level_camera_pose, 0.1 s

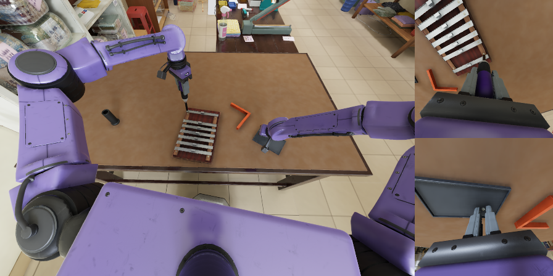R 302 640 373, 12 90 42, -96 0 28, 13. L -110 461 507, 1 100 2, -69 0 73, 31. Base. Camera 660, 0 88 48, 100 0 0
R576660343512590542404500528013 L472615377501600502431500573031 B500500500

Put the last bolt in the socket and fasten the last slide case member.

R576659343512590542404500528021 L472615377501600502431500573021
